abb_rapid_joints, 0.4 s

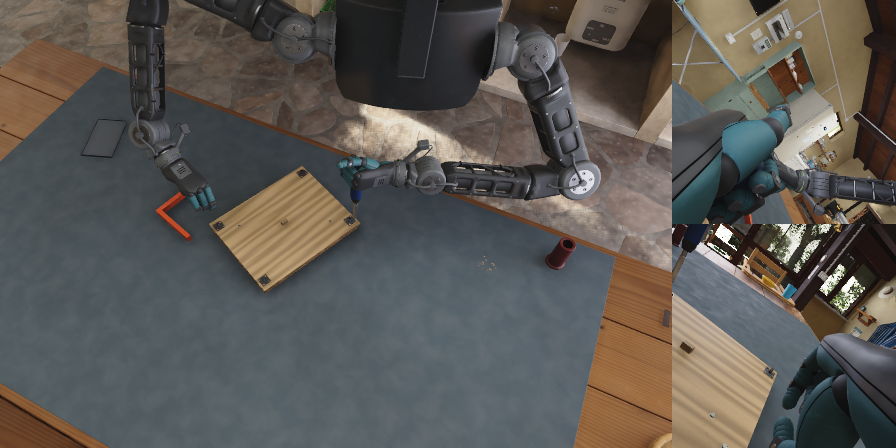R joints 34 117 -85 115 10 40 46, 291 -462 117, 23 23 -94, 61 72 33, 3, tips 17 34 106, 18 60 108, 6 43 74, -10 40 66. L joints 24 36 -78 131 12 -1 109, 207 -148 257, -50 -86 9, -86 50 -9, 0, tips 55 -100 78, 22 -33 64, 5 -30 61, -11 -28 61. Torso joints 328. Base. Camera 987 -71 1172, -54 -5 -84, -10 100 0
T_ROB_R: MoveAbsJ [34.1,117.0,-85.4,115.4,9.7,39.8,45.9], vmax, fine, tool0;
T_ROB_R: g_MoveTo 2.6;
T_ROB_R: Set_thumb [17.3,34.0,106.1];
T_ROB_R: Set_index [18.3,59.9,108.0];
T_ROB_R: Set_middle [6.4,43.3,73.9];
T_ROB_R: Set_ring [-9.9,40.2,66.2];
T_ROB_L: MoveAbsJ [24.4,36.5,-77.8,130.9,11.6,-1.1,108.8], vmax, fine, tool0;
T_ROB_L: g_MoveTo 0.0;
T_ROB_L: Set_thumb [54.6,-99.5,78.1];
T_ROB_L: Set_index [22.4,-32.9,63.5];
T_ROB_L: Set_middle [5.1,-29.9,61.1];
T_ROB_L: Set_ring [-10.9,-28.5,60.8];
Set_torso [328.4];
Set_base [0.0,0.0,0.0];

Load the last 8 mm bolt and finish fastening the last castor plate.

T_ROB_R: MoveAbsJ [29.5,124.7,-83.4,118.1,18.2,24.5,59.5], vmax, fine, tool0;
T_ROB_R: g_MoveTo 2.3;
T_ROB_R: Set_thumb [17.4,33.8,106.2];
T_ROB_R: Set_index [18.4,60.2,108.0];
T_ROB_R: Set_middle [6.4,43.3,74.0];
T_ROB_R: Set_ring [-9.9,40.2,66.3];
T_ROB_L: MoveAbsJ [24.6,36.5,-77.9,131.1,11.7,-1.5,108.9], vmax, fine, tool0;
T_ROB_L: Set_thumb [54.5,-99.5,78.1];
T_ROB_L: Set_index [22.1,-34.9,62.2];
T_ROB_L: Set_middle [5.1,-34.0,56.7];
T_ROB_L: Set_ring [-11.3,-30.9,57.5];
